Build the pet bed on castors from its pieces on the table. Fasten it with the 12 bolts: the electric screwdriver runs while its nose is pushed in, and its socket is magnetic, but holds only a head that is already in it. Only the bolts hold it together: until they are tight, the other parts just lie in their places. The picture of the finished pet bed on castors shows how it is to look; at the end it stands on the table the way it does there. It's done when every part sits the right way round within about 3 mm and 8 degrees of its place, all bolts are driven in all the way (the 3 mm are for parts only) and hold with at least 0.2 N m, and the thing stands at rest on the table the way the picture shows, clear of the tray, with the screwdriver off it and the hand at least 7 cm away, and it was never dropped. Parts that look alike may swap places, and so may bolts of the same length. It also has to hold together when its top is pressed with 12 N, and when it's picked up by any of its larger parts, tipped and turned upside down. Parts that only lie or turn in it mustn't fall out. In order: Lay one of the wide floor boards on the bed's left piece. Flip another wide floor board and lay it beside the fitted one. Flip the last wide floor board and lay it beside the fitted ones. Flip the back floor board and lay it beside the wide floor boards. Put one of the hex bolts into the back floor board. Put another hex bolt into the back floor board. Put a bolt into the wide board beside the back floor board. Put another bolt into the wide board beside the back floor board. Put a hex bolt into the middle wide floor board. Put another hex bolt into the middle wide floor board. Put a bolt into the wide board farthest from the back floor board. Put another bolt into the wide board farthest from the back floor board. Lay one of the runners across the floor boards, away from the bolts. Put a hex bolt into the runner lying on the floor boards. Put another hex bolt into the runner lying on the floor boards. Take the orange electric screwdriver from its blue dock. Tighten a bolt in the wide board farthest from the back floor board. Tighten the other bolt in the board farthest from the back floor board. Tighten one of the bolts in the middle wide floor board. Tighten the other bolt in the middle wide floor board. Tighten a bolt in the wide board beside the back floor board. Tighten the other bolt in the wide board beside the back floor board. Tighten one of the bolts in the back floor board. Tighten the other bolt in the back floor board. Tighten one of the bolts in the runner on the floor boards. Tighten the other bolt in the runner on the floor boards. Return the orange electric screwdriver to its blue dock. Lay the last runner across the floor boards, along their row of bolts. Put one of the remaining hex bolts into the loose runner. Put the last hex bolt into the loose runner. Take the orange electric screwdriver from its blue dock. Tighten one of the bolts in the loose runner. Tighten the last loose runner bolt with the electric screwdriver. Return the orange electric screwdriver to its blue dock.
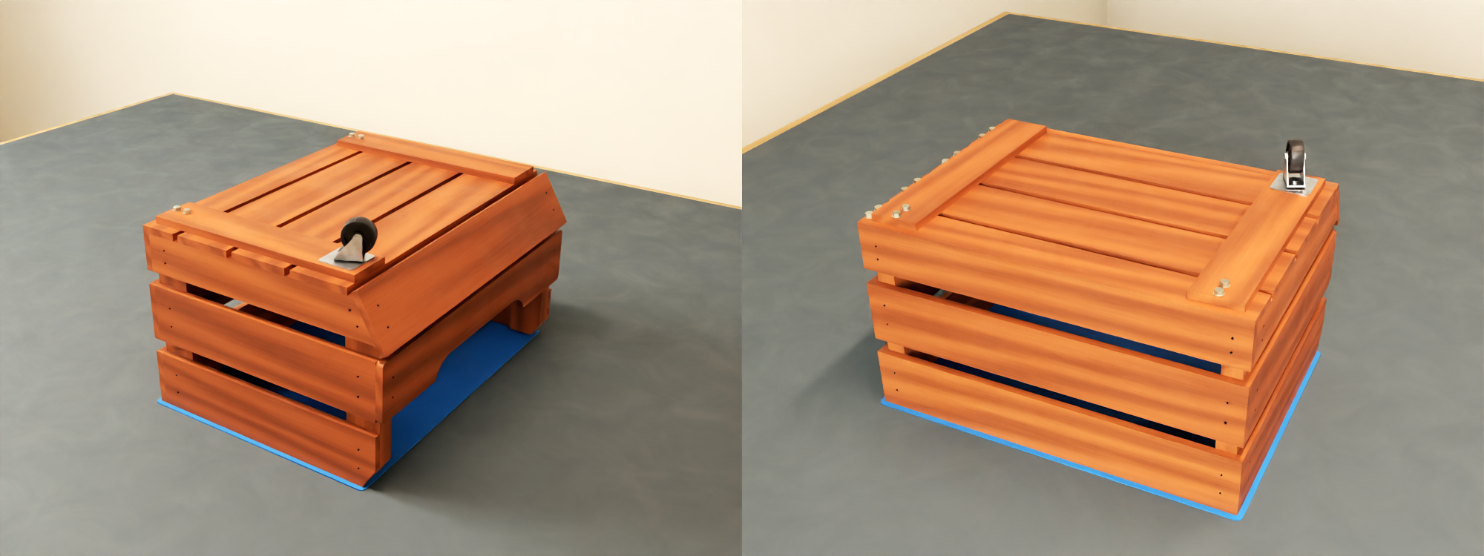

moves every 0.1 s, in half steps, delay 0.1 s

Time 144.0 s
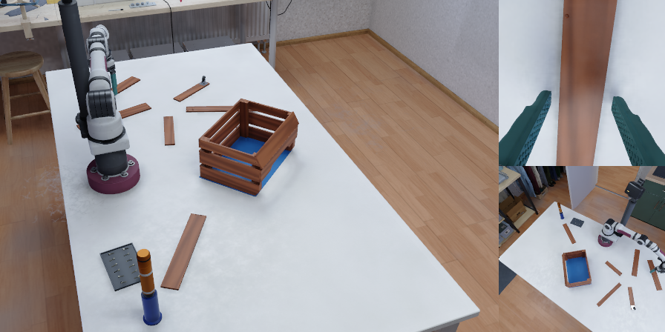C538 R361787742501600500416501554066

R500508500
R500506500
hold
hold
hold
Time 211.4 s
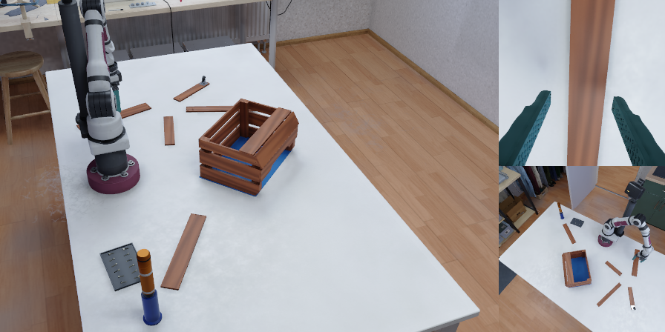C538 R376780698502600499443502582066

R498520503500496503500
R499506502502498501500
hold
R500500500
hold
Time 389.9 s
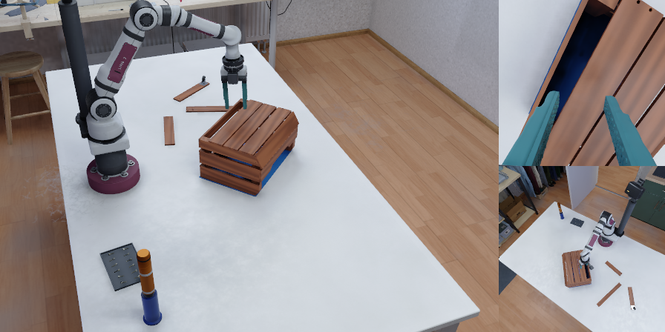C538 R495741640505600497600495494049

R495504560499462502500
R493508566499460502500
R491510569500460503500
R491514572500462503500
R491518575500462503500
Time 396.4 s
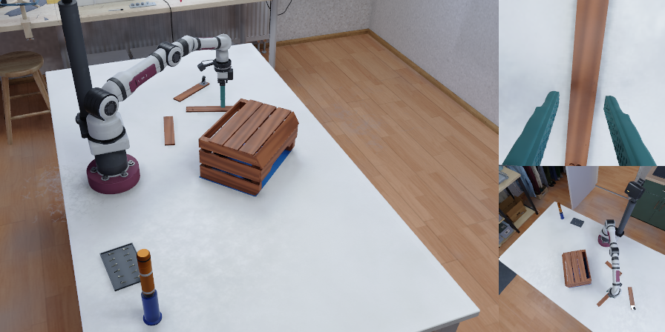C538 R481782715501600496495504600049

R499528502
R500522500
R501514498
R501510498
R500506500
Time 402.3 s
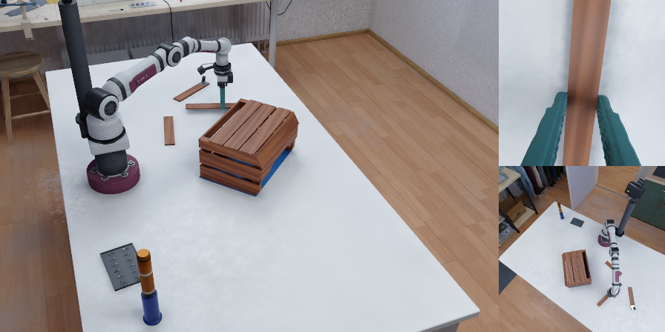C538 R480785715501600498495502600031

R502442494500518500500
R501420486500526500500
R504406473500532500500
R505404458499536502500
R511410445499536502500
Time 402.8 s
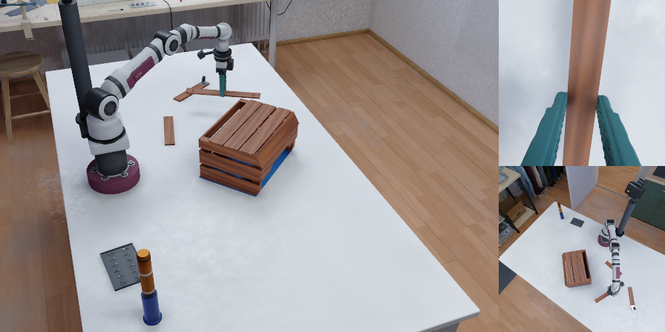C538 R481767711501600499516501599031

R515416433499538502500
R516424423497538500500
R513432416497538500500
R512442408497538500500
R512450402497536500500
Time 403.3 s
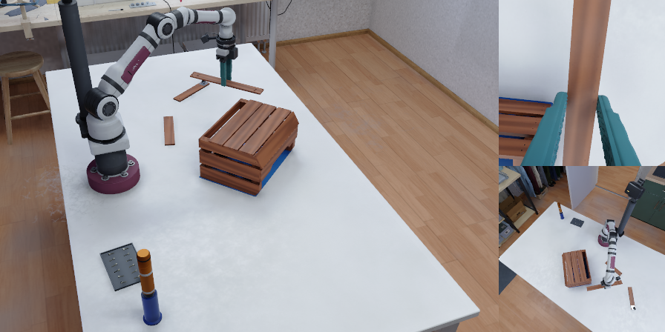C538 R486747693500600499547501588031

R513456398497536500500
R514462396499536502500
R512470392498538503500
R508476391496538502500
R505482388497538500500
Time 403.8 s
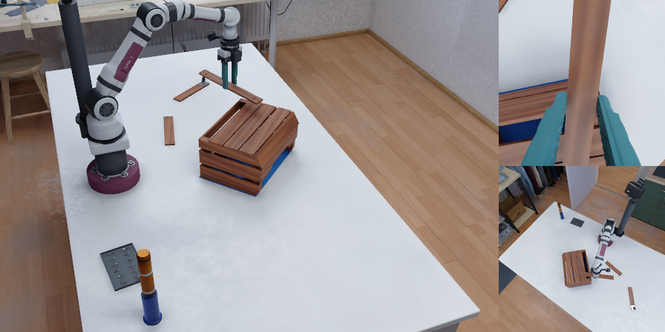C538 R489737667499600499573501569031

R502488389497538500500
R499496392497538500500
R500502395497540500500
R499508402497540500500
R500510410497540500500
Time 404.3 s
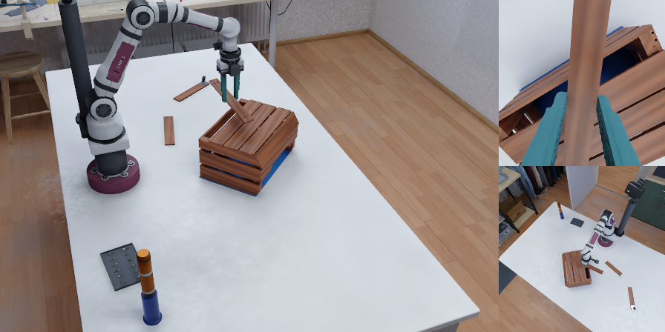C538 R490735639499600500592501540031

R500514420497540500500
R499516430499540502500
R499522443499540502500
R498526455497540500500
R498530470498534499500
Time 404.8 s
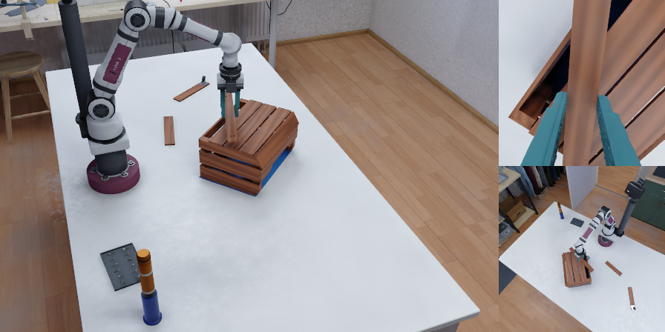C538 R490740621498600500600502505031

R498532483498530499500
R499532494500518500500
R500528500500508500500
R500518500
hold
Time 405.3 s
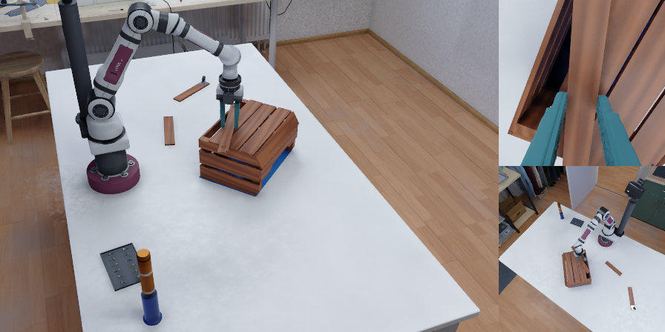C538 R490747618498600500599502487031

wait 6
R500500500500500500514
R500500500500500500509
hold
hold
hold
hold
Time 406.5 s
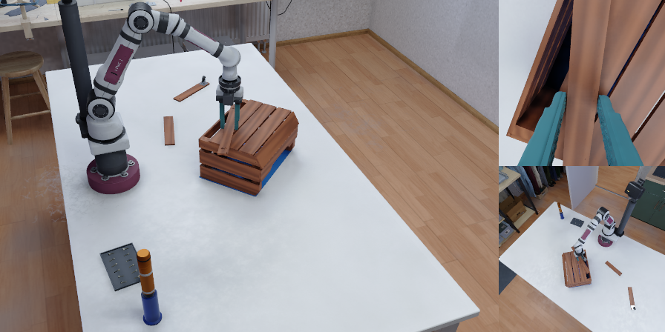C538 R490748618498600500599502487040

hold
R500492500
R502478501503500500504
R502474501514500498500
R500480500525500497508
R498486496532500495500
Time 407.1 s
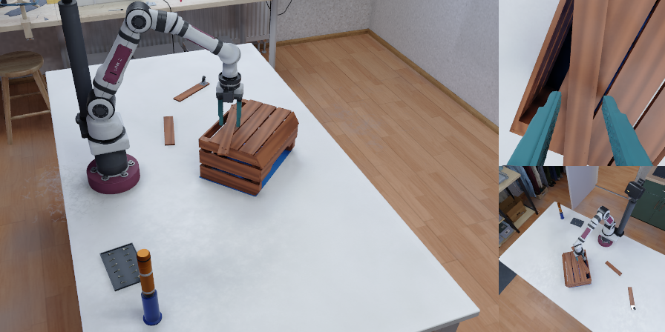C538 R490744618499600506599502487048

R499488492538500494500
R500488484539502493500
R497488478541502494500
R496490473539500496500
R495492471539500496500
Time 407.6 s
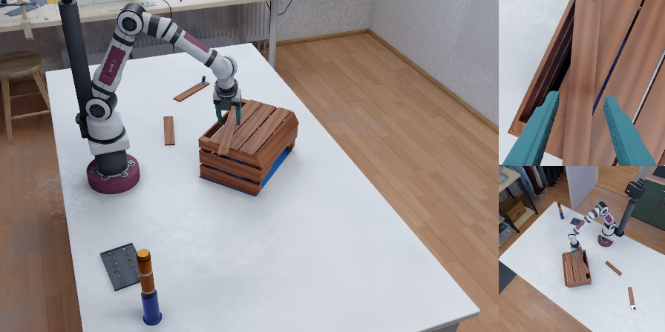C538 R490741615504592539599501487048

R495492465538500494500
R496492461539500493500
R496494461539500493500
R493496461538500494500
R493498461538500494500
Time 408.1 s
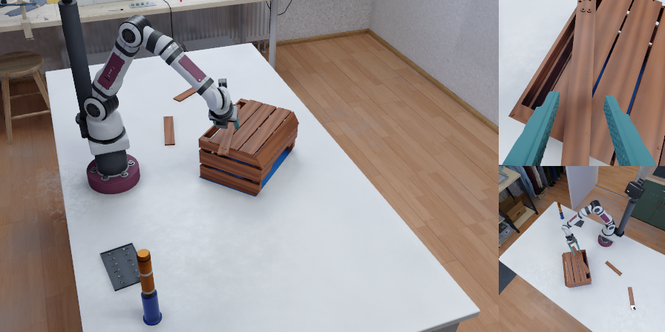C538 R489739606508575566599501487048

R494498459538500494500
R494498459539500496500
R493500461539500496500
R493500464541500494500
R496502466539500493500
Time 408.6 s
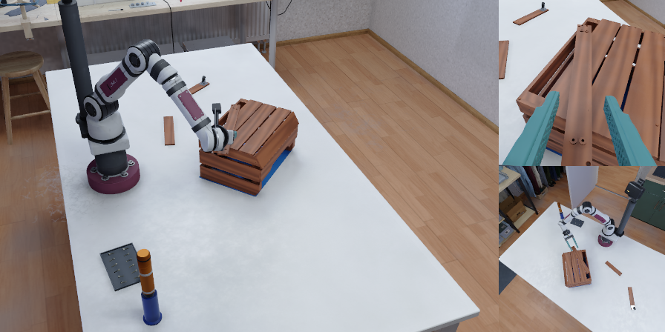C538 R487738595511547587599501487048

R497502472538500494500
R497502475538500494500
R498502480538500494500
R497504488535500495500
R499510494527500496500
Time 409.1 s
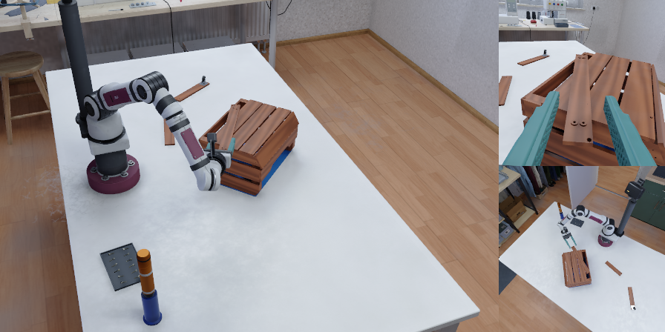C538 R486739588512514598599500488048

R500520497517502498500
R501520498
hold
hold
hold
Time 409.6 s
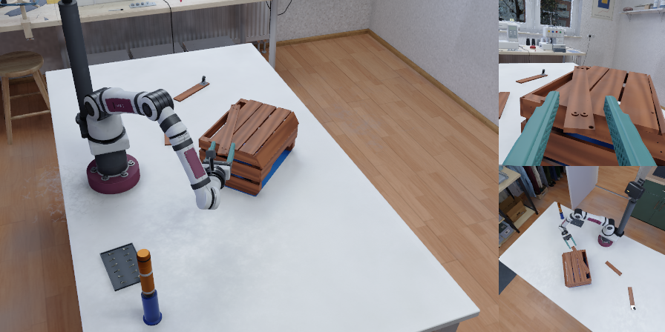C538 R486742587513501599599500487048

hold
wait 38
R500504500
R499514502
R500524503
R502530501
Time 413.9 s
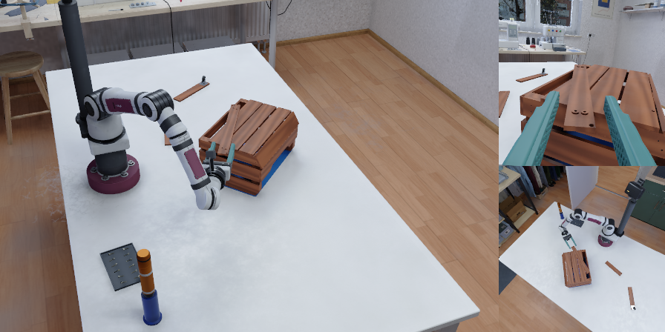C538 R486743587513501599599500487048

R500528500500498500500
hold
R500506500
R500502500500500500460
R500500500500500500460
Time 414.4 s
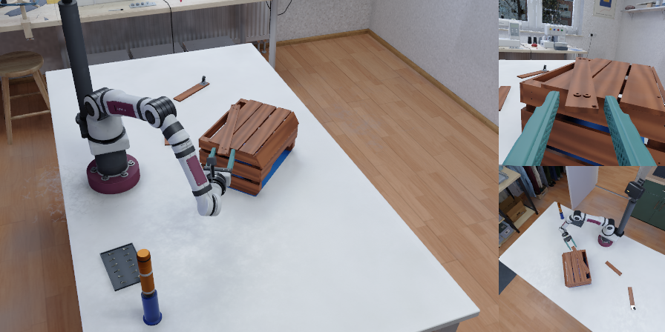C538 R486748588512501599599500488048

R500500500500500500460
R500500500500502500467
hold
R500490500
R500478500
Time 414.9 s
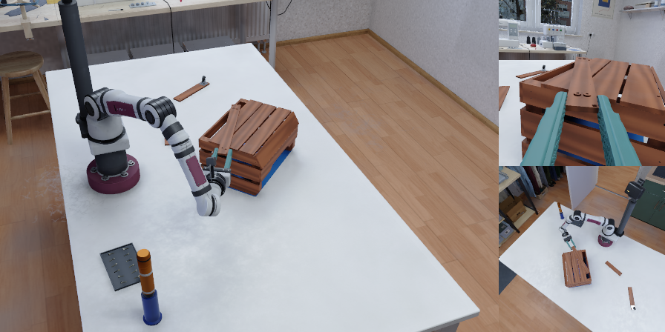C538 R486748588513500599599500487032

R500470500
R500470500
R499478502
hold
hold
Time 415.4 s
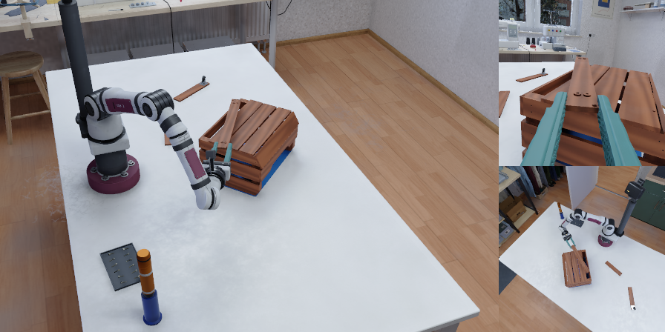C538 R486742588513501599599500487032

hold
hold
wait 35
R500500500500500503500
R501500498503500518500
R501498498506500541500
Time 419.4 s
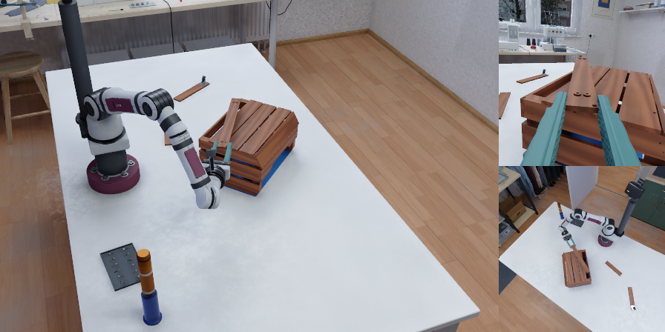C538 R486742588513501599599502487032

R498500499509498566500
R497500500514500585500
R500500500515500599500
R500498500515500607500
R500498500515500612500
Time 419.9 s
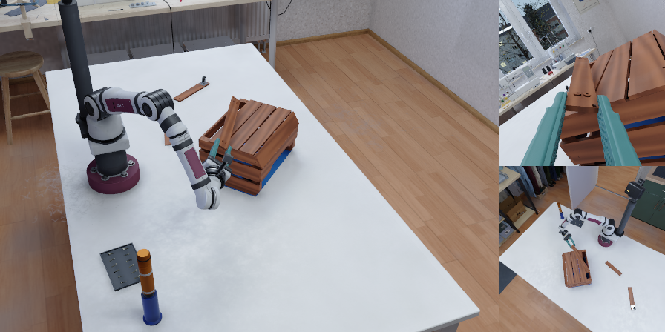C538 R486742587512500599575566491032

R500500500516500615500
R500500500517500616500
R500500500517500616500
R500500500517500616500
R502500501517500616500
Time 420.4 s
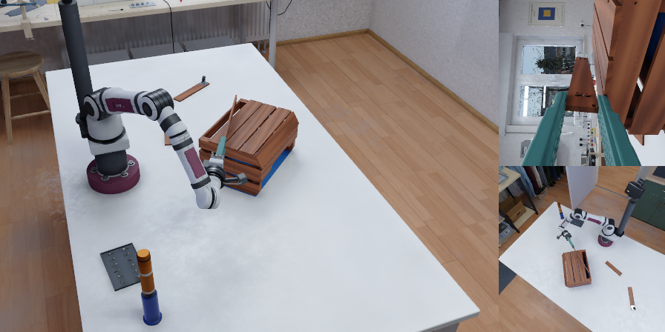C538 R485742588512499599482598503032

R502500501516500615500
R500500500515500612500
R500500497516500605500
R500500500515500597500
R500500500512498581500
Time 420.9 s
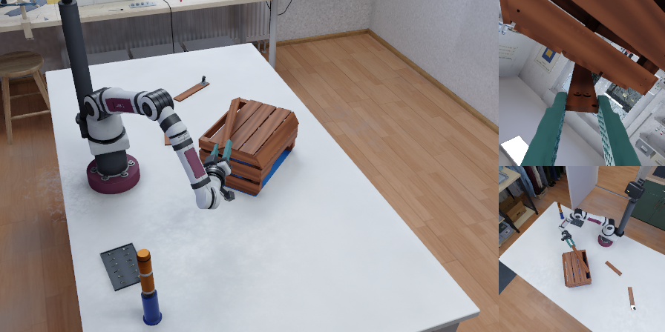C538 R485742587514499599409539513032

R500502500510498564500
R500514500506500538500
R500526503
R499528502
R499522502499500502500
